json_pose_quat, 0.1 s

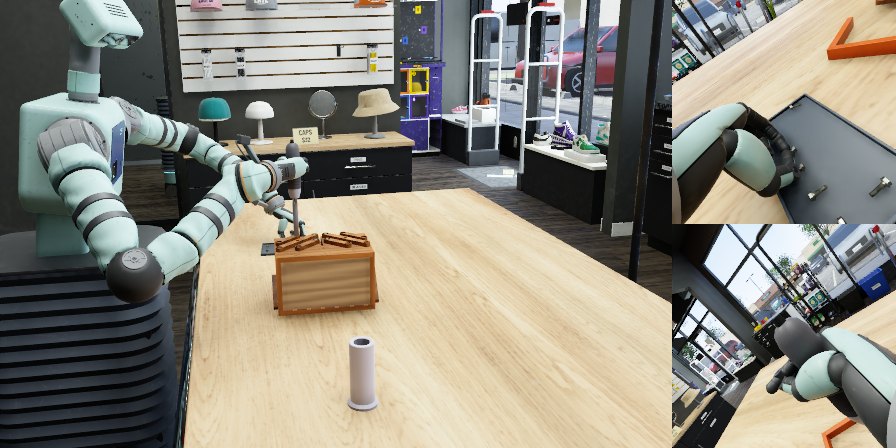R 493 -100 297, 10 100 -2, 100 -10 -1, 0, tips 11 46 97, 17 26 96, 5 35 64. L 513 216 0, -8 -34 -94, -97 24 -1, 0, tips 15 -33 90, 16 -45 91, 5 -37 59. Base. Camera 354 -1507 543, 16 95 -27, 99 -17 -3
{"right": {"position": [0.493, -0.100, 0.297], "rotation": [0.475, -0.531, -0.476, -0.516], "gripper": 0.000, "thumb": [0.011, 0.046, 0.097], "index": [0.017, 0.026, 0.096], "middle": [0.005, 0.035, 0.064]}, "left": {"position": [0.513, 0.216, 0.000], "rotation": [0.137, 0.606, -0.776, 0.110], "gripper": 0.000, "thumb": [0.015, -0.033, 0.090], "index": [0.016, -0.045, 0.091], "middle": [0.005, -0.037, 0.059]}, "base": [0.000, 0.000, 0.000]}

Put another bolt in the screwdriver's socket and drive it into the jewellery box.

{"right": {"position": [0.493, -0.100, 0.295], "rotation": [0.478, -0.529, -0.473, -0.518], "thumb": [0.019, 0.059, 0.091], "index": [0.019, 0.018, 0.091], "middle": [0.005, 0.035, 0.061]}, "left": {"position": [0.513, 0.216, -0.001], "thumb": [0.015, -0.035, 0.089], "index": [0.016, -0.043, 0.091]}}
